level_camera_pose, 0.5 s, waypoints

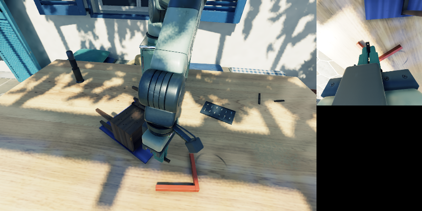R 11 387 227, 0 100 -1, 51 0 86, 8. Camera 502, 1 66 75, 100 -1 0
R503597307500600499551500586008

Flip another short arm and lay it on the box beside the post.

R499593314500600500494500600006
